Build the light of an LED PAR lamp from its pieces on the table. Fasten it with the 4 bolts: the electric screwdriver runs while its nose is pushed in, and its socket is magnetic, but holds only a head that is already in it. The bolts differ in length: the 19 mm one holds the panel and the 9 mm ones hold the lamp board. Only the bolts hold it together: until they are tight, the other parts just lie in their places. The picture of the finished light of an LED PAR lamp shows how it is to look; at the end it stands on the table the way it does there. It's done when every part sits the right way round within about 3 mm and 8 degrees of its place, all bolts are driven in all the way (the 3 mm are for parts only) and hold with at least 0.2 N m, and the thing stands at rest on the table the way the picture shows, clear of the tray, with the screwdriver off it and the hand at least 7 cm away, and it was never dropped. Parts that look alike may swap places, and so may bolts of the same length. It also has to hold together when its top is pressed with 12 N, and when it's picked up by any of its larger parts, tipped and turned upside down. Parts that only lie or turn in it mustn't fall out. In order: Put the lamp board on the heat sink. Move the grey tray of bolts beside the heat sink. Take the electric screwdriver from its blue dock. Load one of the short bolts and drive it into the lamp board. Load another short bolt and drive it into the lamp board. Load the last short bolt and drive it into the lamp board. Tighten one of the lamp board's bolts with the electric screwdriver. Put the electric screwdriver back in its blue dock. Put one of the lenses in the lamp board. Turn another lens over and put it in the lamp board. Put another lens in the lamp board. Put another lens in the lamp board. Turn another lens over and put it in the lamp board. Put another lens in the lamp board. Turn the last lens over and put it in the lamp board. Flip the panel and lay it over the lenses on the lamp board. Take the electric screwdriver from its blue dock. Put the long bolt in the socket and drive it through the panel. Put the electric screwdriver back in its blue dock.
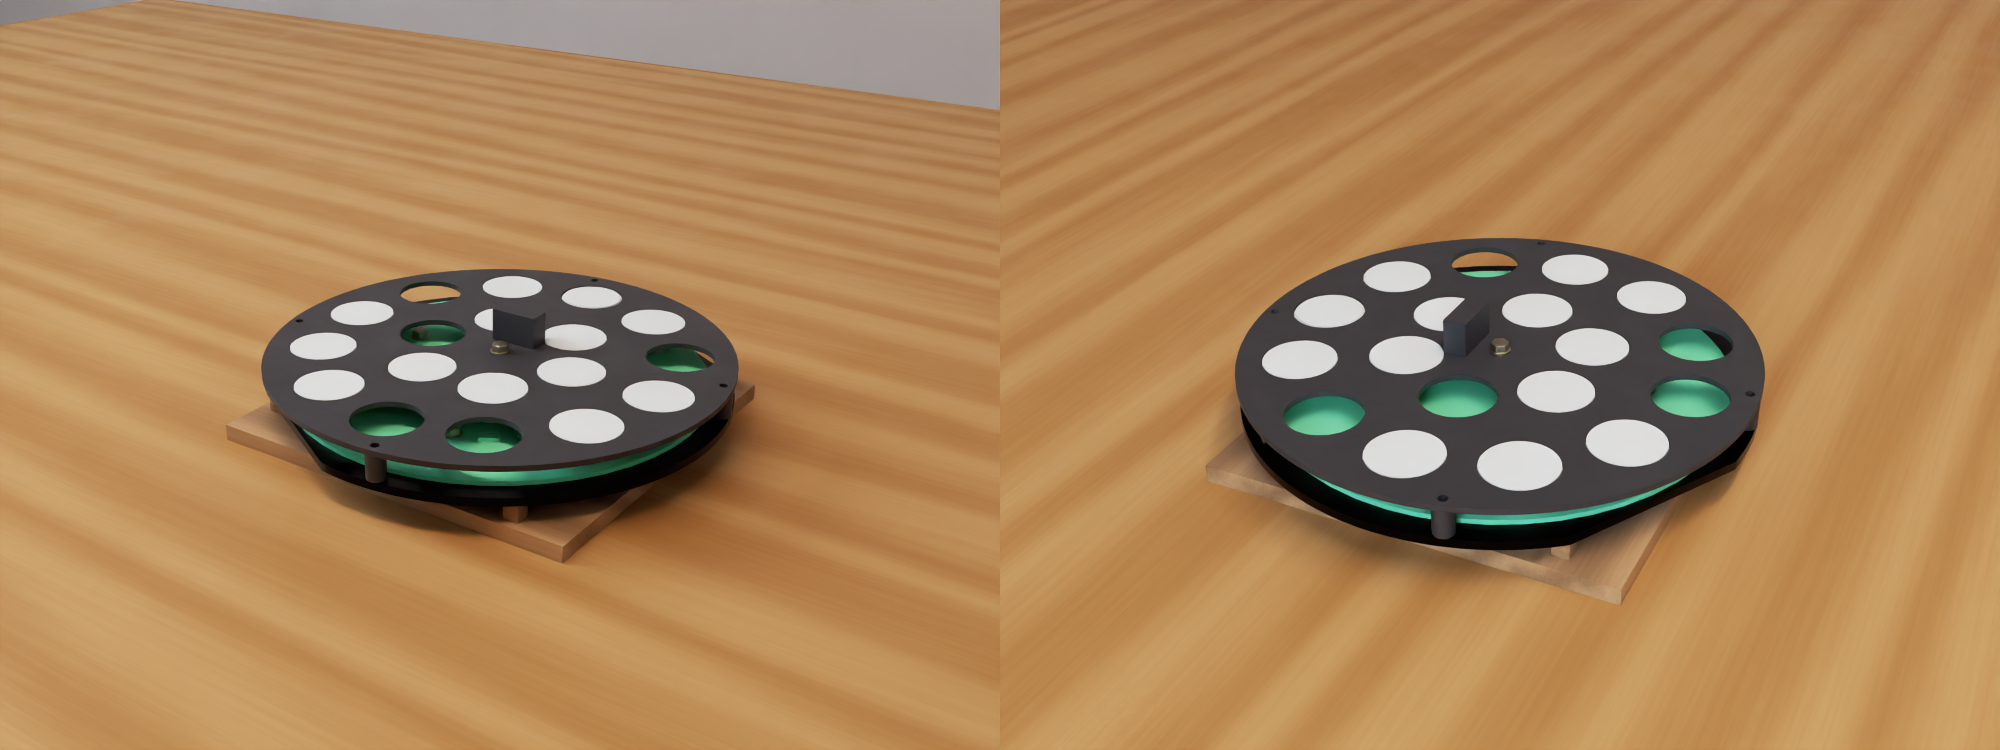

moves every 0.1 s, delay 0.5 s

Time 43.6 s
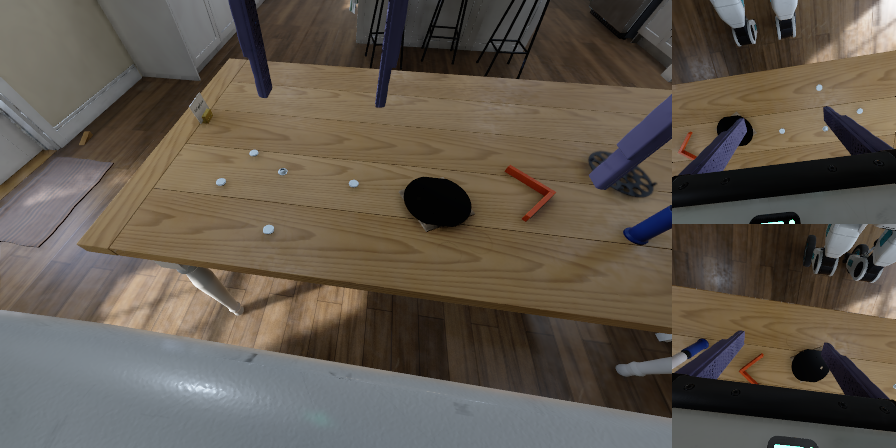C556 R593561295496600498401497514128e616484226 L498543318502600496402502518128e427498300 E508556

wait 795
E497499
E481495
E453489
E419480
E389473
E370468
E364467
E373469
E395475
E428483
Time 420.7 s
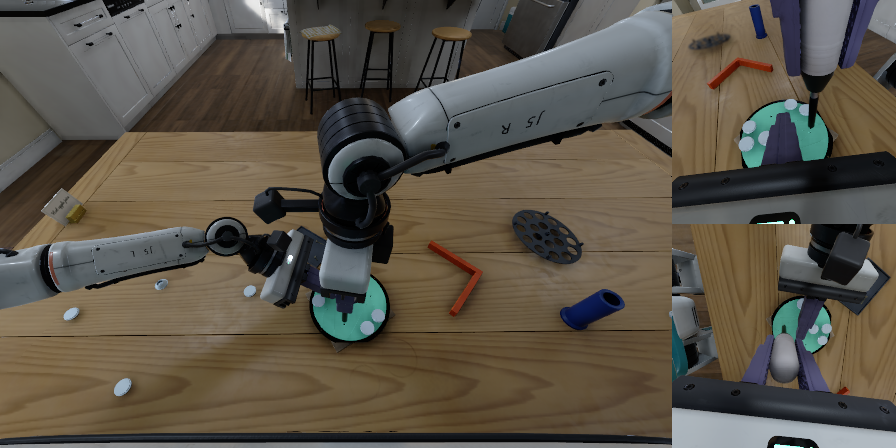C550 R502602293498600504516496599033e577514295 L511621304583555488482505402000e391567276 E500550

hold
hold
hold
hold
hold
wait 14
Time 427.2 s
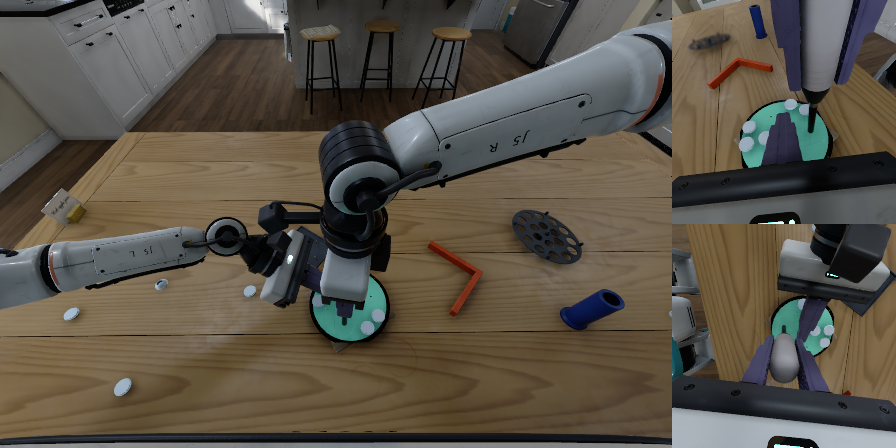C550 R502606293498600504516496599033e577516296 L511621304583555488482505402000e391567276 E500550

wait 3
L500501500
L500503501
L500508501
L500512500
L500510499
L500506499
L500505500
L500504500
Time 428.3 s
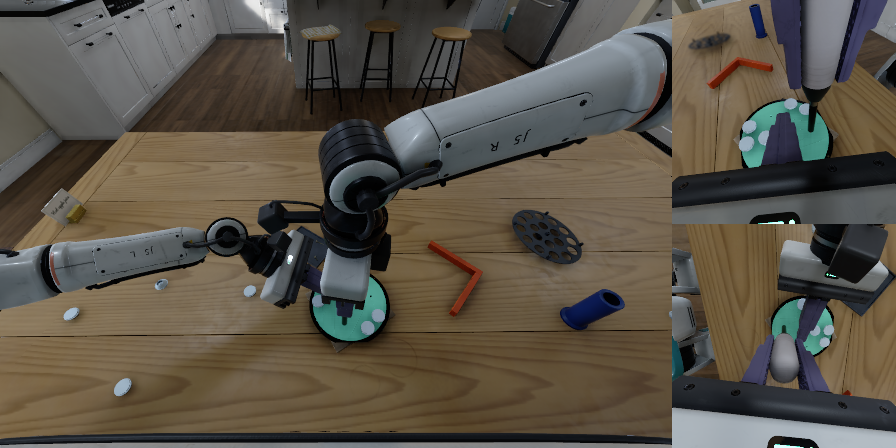C550 R502606293498600504516496599033e577516296 L511622304583555488482505402000e392568276 E500550

R499500501 L500503500
L500503500
R498500500
hold
R500499499
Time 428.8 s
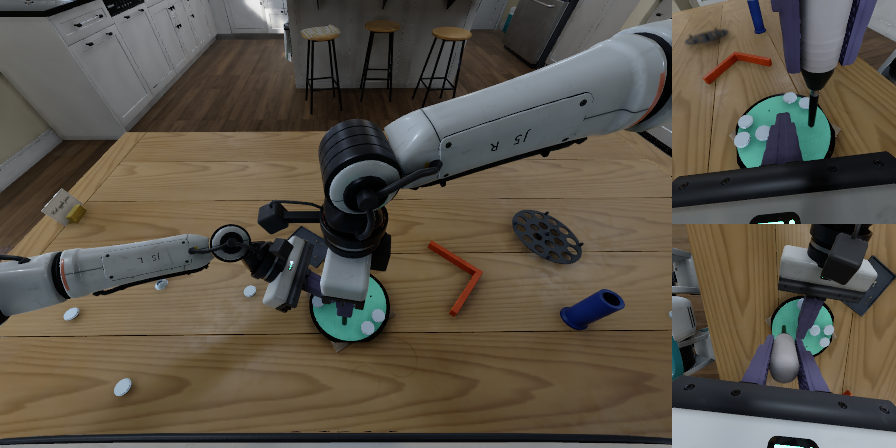C550 R502606293498600504516496599033e577516296 L511626304583555488482505402000e393570275 E500550

R501499499
R502499500
R501499502
hold
R498499501
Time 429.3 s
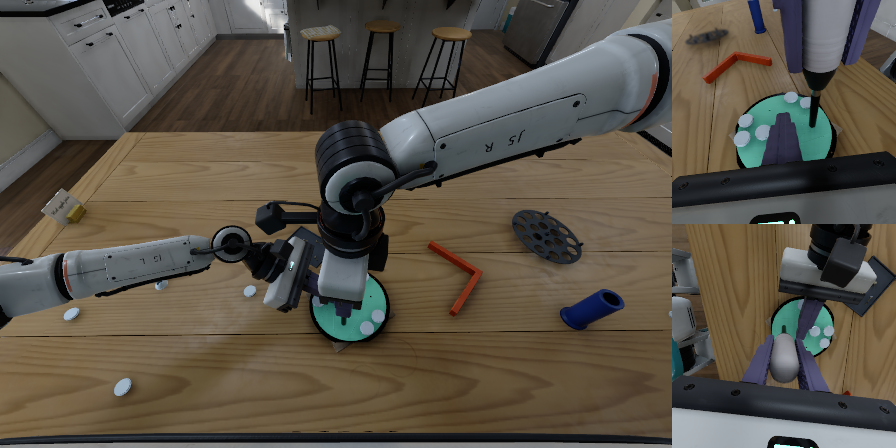C550 R502606293499600504516496599033e576516296 L511627304583554488482505402000e393571275 E500550

R498499500
R499499499
hold
R501499500
hold
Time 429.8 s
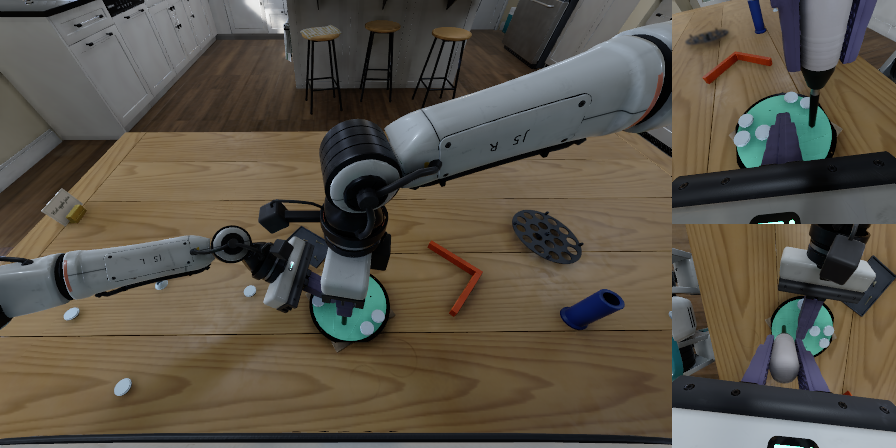C550 R502606293498600503516497599033e577517296 L511626304583554488482505402000e393571275 E500550

R500499501
hold
hold
hold
hold
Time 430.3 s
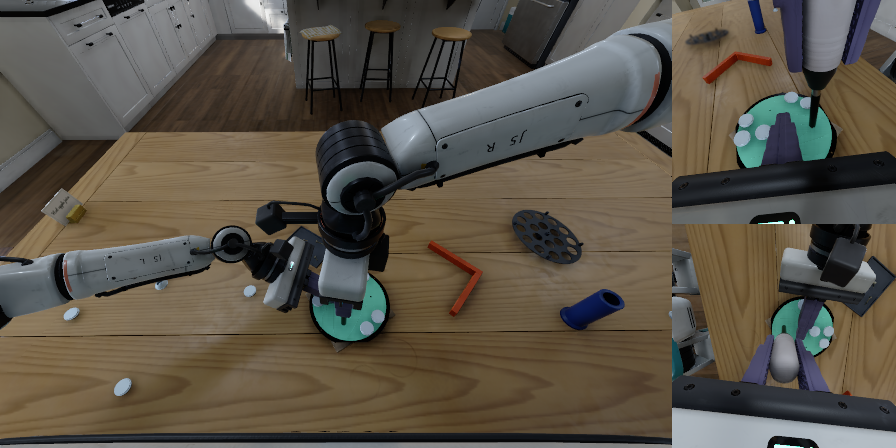C550 R502606293498600504516496599033e577516296 L511626304583554488482505402000e393571275 E500550

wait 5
R500501500
R500502500
R501502500
R501502500
R500502501
R500499500 L500500500500500500500
hold
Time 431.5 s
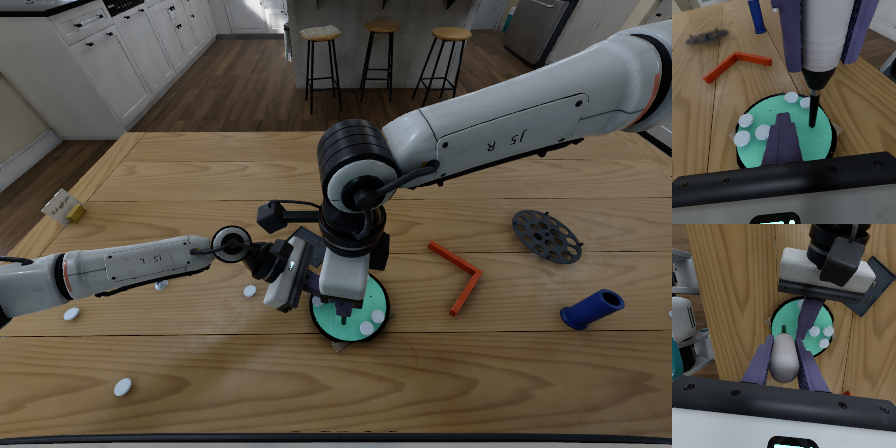C550 R502607293498600504516496599033e576517296 L511626304583554488482505402000e393571275 E500550

hold
hold
hold
hold
hold
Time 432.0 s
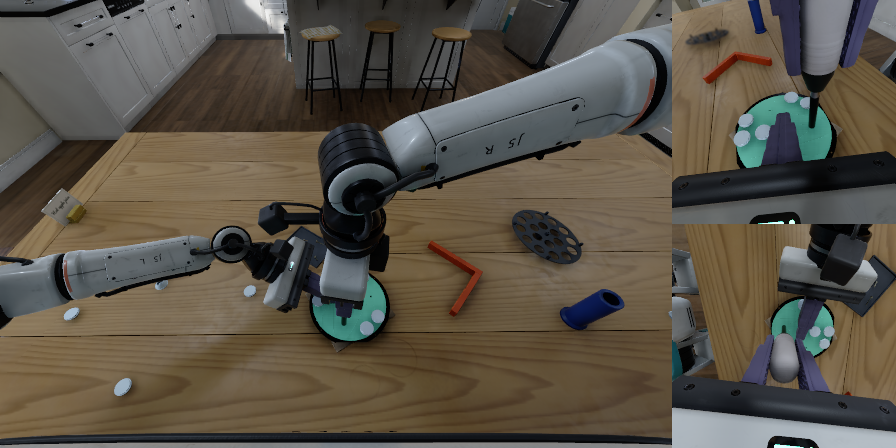C550 R502607293498600504516497599033e577517296 L511626304583554488483505402000e393571275 E500550

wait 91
R500499501 L500499500
L500496500
L500495500
L500497500
hold
hold
R500500500
R501501499
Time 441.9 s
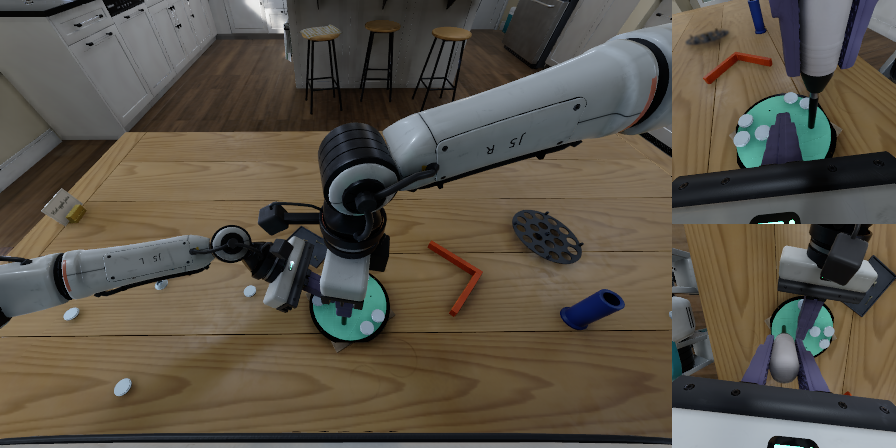C550 R502607293498600504516496599033e577517296 L511625304583554488482505402000e392570275 E500550

hold
R502501499
R501501499
hold
R499501500
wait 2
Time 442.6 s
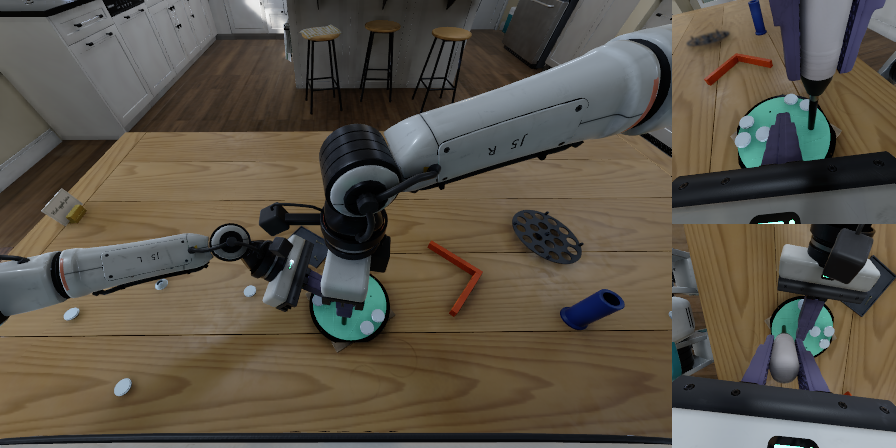C550 R502607293498600504516496599033e577517296 L511625304583554488482505402000e392570275 E500550

hold
hold
hold
hold
hold
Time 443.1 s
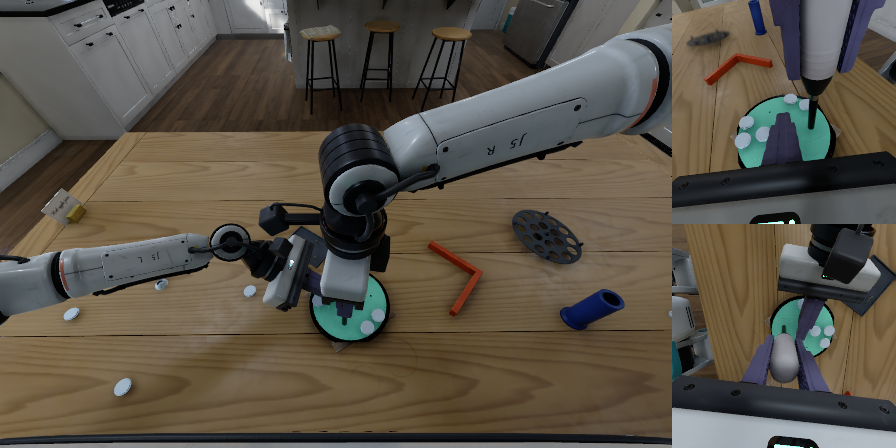C550 R502607293498600504516496599033e577517296 L511625304583554488482505402000e392570275 E500550

hold
hold
hold
hold
hold
hold
hold
hold
hold
R500501499
hold
hold
hold
R500501500
hold
hold
R500501500
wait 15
R500500500
R500499500
R500499499
hold
R499499500
hold
R500500500
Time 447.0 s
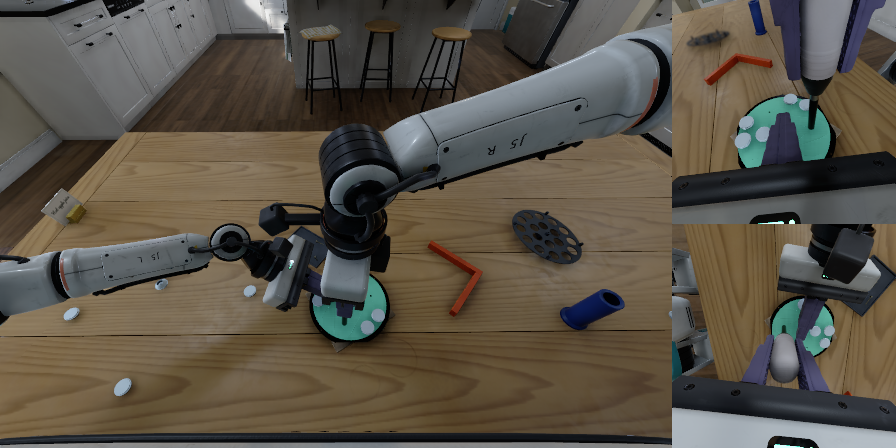C550 R502607293498600504516496599033e577517296 L511625304583554488482505402000e392570275 E500550

R500501500
hold
hold
hold
hold
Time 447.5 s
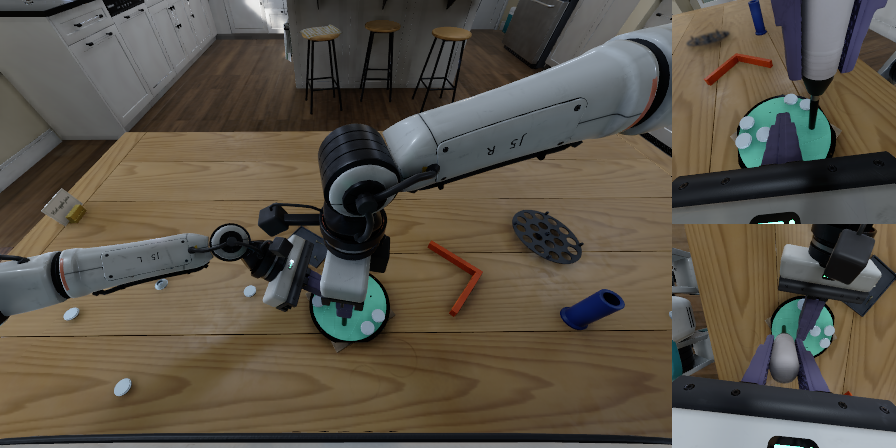C550 R502607293498600504516496599033e577517296 L511625304583554488482505402000e392570275 E500550

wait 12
R500501500
R501501500
hold
hold
hold
R500501500
hold
hold
hold
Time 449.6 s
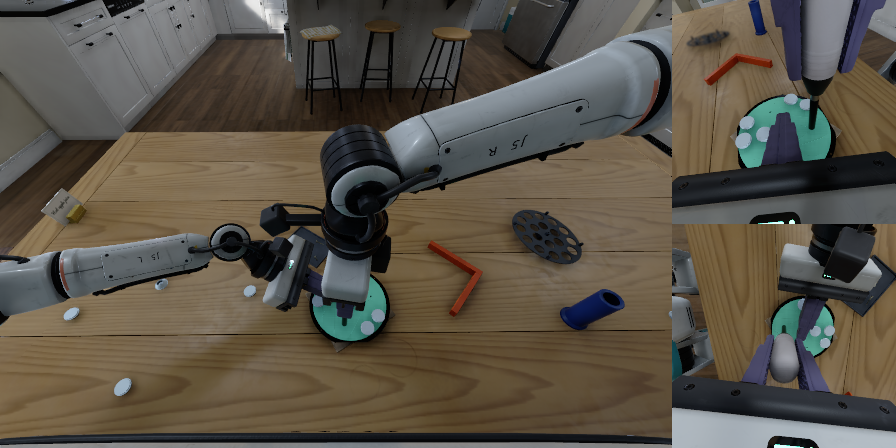C550 R502607293498600504516496599033e577517296 L511625304583554488482505402000e392570275 E500550

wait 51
R500502500 L500501500
L499503500
R500503500 L500505501
L500505501
R500503501 L500503500
R501504501 L499503500
L499504500
R500503500
R500504500
hold
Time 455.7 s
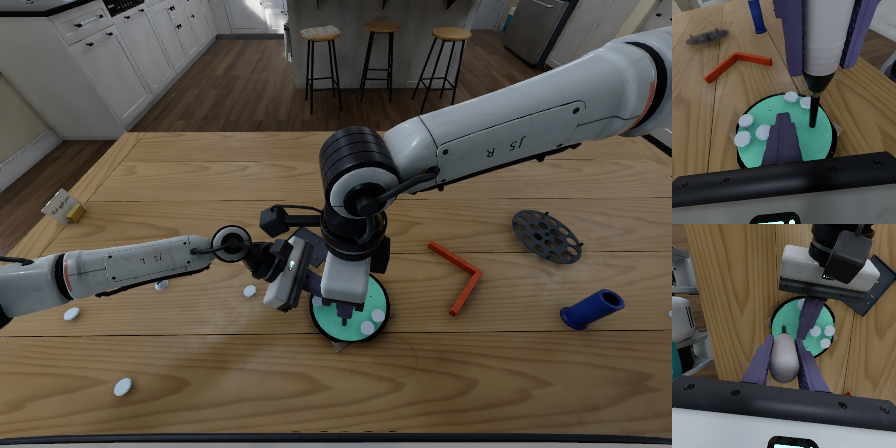C550 R502608293498600504516496599033e577518296 L511627304583554488482505402000e393571275 E500550

hold
hold
hold
R500504500
hold
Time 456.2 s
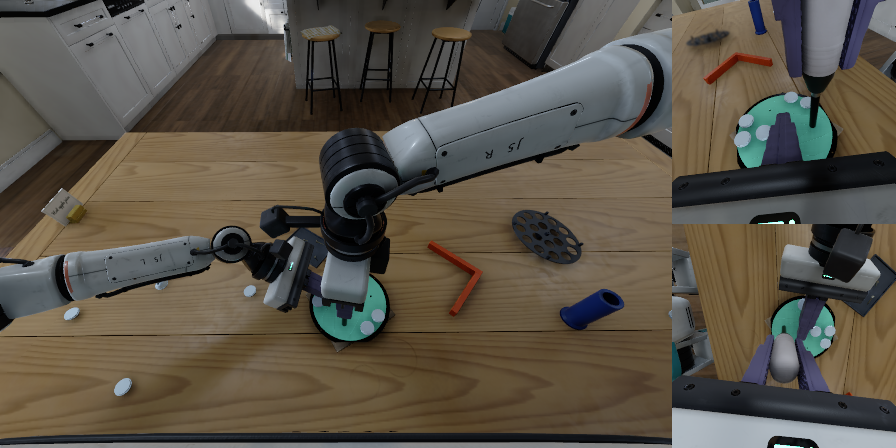C550 R502608293498600504516496599033e577518297 L511627304584553488482505402000e393571275 E500550

hold
hold
hold
hold
hold
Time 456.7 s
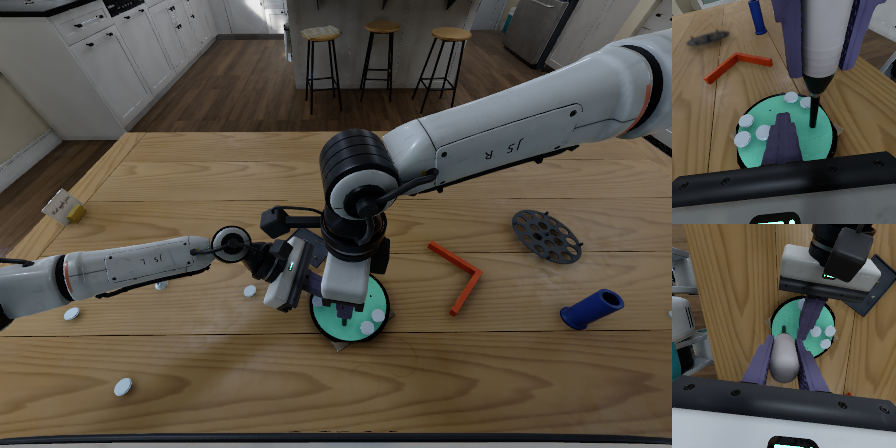C550 R502608293498600504516496599033e577518297 L511626304584553488482505402000e393571275 E500550

R500501501
R500498501
R500498501
hold
hold
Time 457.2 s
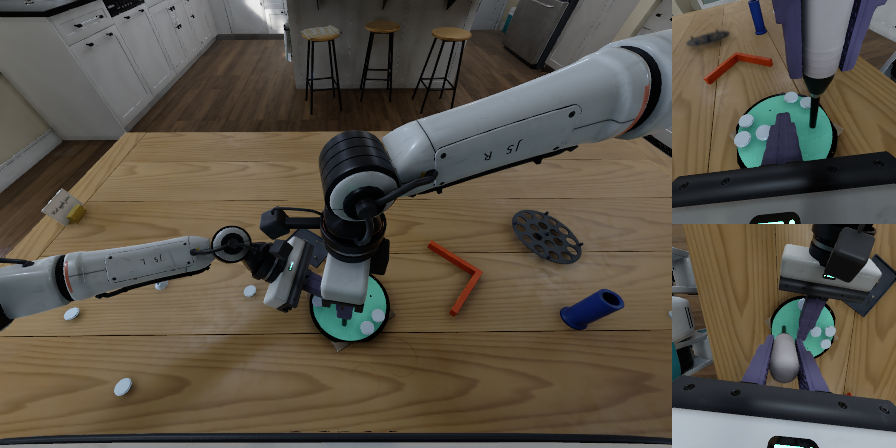C550 R502608293498600504516496599033e577518297 L511626304584553488482505402000e393571275 E500550

hold
hold
hold
hold
hold
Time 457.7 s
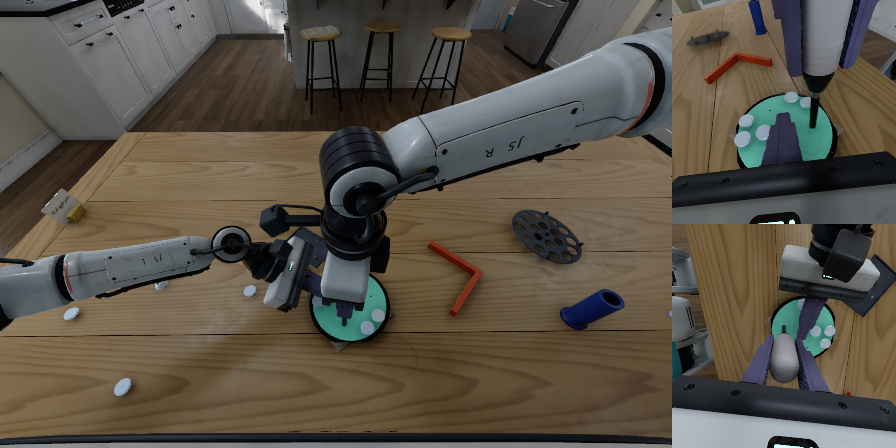C550 R502608293498600504516497599033e577518296 L511626304584553488482505402000e393571275 E500550

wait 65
R500497500
R500493500
R500488500
R500488500
R500490500
hold
hold
hold
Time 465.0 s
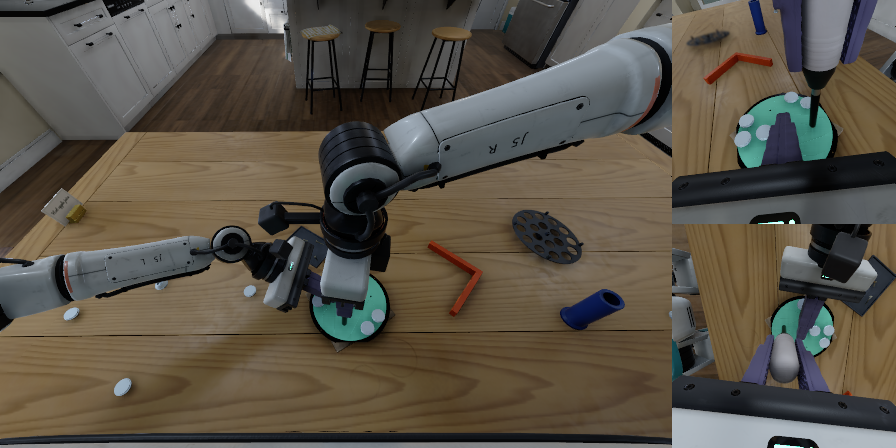C550 R502605293498600504516496599033e577516296 L511626304584553488482505402000e393571275 E500550

hold
hold
hold
hold
hold
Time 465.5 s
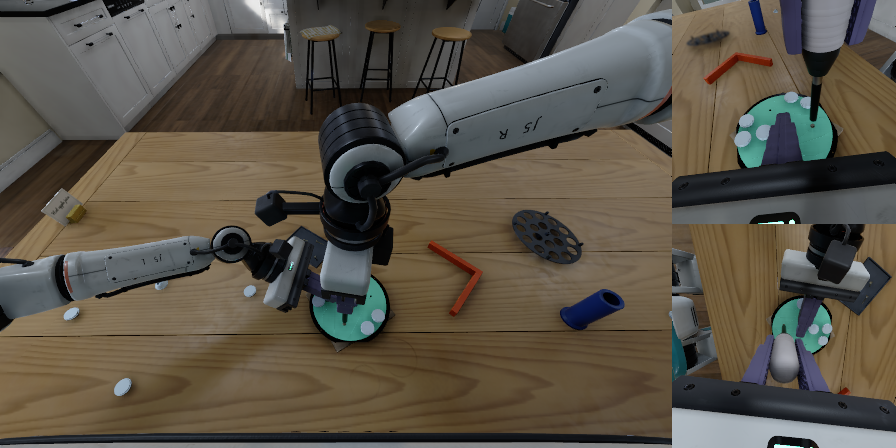C550 R502603293498600504516496599033e578515295 L511626304584553488482505402000e393571275 E500550

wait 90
L499502499
L497494500
R500497500 L494483501499500501500
R501487501 L490475505497497502500
R505477502 L486475509492493505514
R519478505 L487484512483486510506
